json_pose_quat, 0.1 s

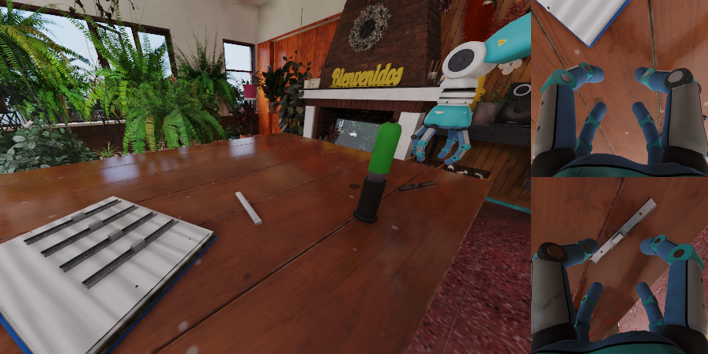R 338 -656 96, -1 0 -100, -98 20 1, 63, tips 0 -38 123, 38 0 124, 0 38 123, -38 0 123. L 500 300 118, 0 0 -100, -80 -60 0, 48, tips 0 30 123, 31 0 123, 0 -31 123, -31 0 123. Base. Head -29 25. Camera 158 -45 245, 79 -44 -42, -49 -87 0
{"right": {"position": [0.338, -0.656, 0.096], "rotation": [0.002, 0.631, -0.776, -0.003], "gripper": 0.063, "thumb": [0.000, -0.038, 0.123], "index": [0.038, 0.000, 0.124], "middle": [0.000, 0.038, 0.123], "ring": [-0.038, 0.000, 0.123]}, "left": {"position": [0.500, 0.300, 0.118], "rotation": [0.000, 0.894, -0.448, 0.001], "gripper": 0.048, "thumb": [0.000, 0.030, 0.123], "index": [0.031, 0.000, 0.123], "middle": [0.000, -0.031, 0.123], "ring": [-0.031, 0.000, 0.123]}, "base": [0.000, 0.000, 0.000], "head": [-0.507, 0.437]}

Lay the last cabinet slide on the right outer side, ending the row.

{"right": {"position": [0.338, -0.655, 0.070], "rotation": [0.002, 0.631, -0.776, -0.002], "gripper": 0.062, "thumb": [0.000, -0.037, 0.124], "index": [0.038, 0.000, 0.123], "ring": [-0.038, 0.000, 0.124]}, "left": {"ring": [-0.031, 0.000, 0.122]}, "head": [-0.504, 0.437]}
